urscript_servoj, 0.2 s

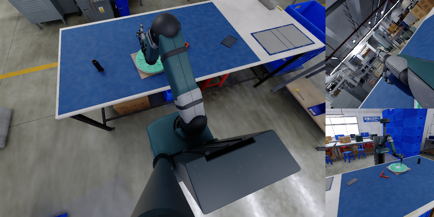R joints -5 48 103 -64 93, 768 100 221, 74 67 6, 68 -74 -2, 0, tips 66 95 80, 22 46 78, 5 46 79. Torso joints 568. Base. Camera -8 155 733, 34 -12 -93, -33 -95 0
servoj([-0.0944, 0.8409, 1.7990, -1.1098, 1.6223])
rq_move(255)
set_thumb([0.066, 0.095, 0.080])
set_index([0.022, 0.046, 0.078])
set_middle([0.005, 0.046, 0.079])
set_torso([0.568])
set_base([0.000, 0.000, 0.0000])

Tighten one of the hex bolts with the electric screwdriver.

servoj([-0.0937, 0.8508, 1.7958, -1.1170, 1.6269])
set_thumb([0.063, 0.096, 0.080])
set_index([0.022, 0.046, 0.073])
set_middle([0.005, 0.046, 0.073])
set_base([0.000, 0.000, -0.0003])
